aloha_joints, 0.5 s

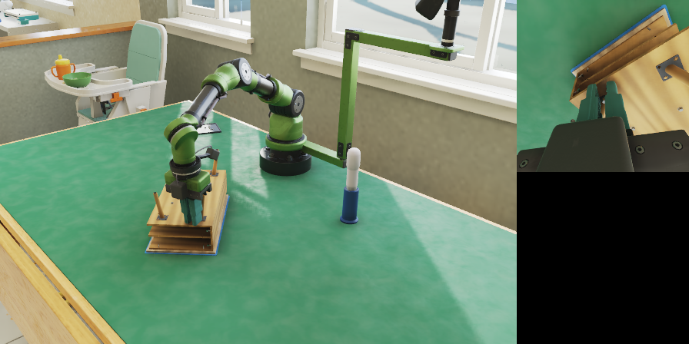R joints -14 57 22 51 -47 97 -20, 510 218 91, -10 -3 -99, 36 -93 -1, 11. Camera 1105 1139 717, -59 -68 -42, -76 66 0
[-0.241, 0.996, 0.375, 0.885, -0.813, 1.686, -0.345, 0.12]

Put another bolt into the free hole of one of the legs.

[-0.255, 1.015, 0.363, 0.817, -0.831, 1.745, -0.386, 0.12]
